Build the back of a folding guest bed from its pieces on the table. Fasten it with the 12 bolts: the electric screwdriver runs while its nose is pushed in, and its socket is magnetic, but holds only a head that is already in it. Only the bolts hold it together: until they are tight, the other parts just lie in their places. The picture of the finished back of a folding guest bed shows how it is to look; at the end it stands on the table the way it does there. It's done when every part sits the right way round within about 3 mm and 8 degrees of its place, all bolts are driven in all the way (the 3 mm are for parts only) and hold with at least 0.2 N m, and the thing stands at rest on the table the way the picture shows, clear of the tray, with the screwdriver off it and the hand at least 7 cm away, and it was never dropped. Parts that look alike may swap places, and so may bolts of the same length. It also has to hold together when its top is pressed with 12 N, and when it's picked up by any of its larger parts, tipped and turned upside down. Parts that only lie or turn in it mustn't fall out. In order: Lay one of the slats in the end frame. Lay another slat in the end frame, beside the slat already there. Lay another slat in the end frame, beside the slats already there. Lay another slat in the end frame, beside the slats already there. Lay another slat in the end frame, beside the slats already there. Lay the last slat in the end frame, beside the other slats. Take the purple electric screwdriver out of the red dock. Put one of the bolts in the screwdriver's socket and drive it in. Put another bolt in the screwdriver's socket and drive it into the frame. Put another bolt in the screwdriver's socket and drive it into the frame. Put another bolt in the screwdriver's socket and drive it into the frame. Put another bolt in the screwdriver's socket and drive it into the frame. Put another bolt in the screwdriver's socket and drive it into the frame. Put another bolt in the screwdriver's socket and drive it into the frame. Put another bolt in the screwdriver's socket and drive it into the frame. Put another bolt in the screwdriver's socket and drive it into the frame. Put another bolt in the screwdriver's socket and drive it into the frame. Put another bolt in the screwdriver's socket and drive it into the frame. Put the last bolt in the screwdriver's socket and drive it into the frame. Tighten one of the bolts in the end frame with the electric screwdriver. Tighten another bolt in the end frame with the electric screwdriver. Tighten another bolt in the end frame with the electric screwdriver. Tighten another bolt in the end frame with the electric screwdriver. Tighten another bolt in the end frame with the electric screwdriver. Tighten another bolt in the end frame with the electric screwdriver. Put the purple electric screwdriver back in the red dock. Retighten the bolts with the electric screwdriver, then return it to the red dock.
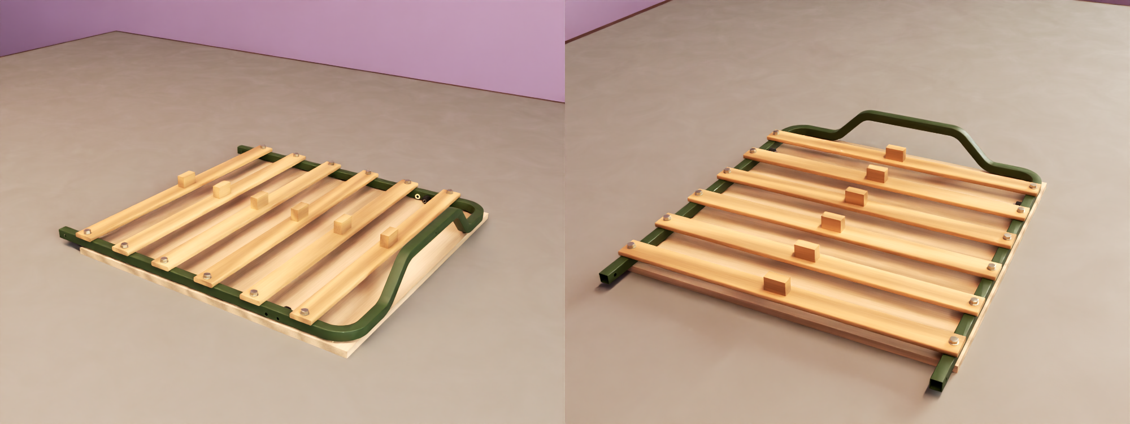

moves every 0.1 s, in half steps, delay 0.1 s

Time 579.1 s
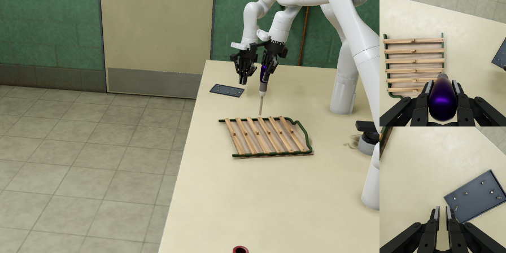C528 R557694732491598482442510581012e613553728 L572659669478598498488499599036e616561600

R489518529521522486500
R490526523517516490500
R496534515511510493500
R499534506506504495500 L500498500
R498524502
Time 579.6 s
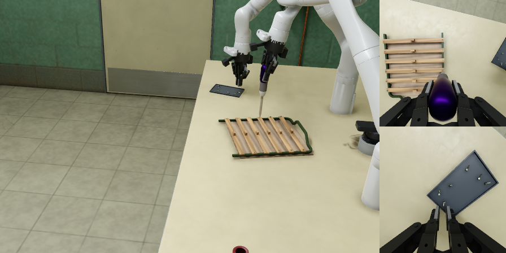C528 R555700739500600498458502591012e602558718 L572659669478598499488499599036e616561600

R498512500502500500500
hold
hold
hold
hold
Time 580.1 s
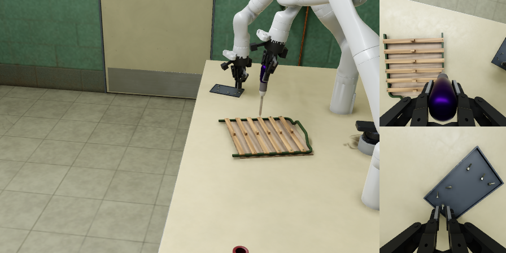C528 R554703740501600500458501591012e599560717 L572659669478598499488499599036e616561600

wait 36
R502502500
R502506502500504500500 L500500500
R502512502500506500500 L500502502
R502518502
R502518500 L500502500
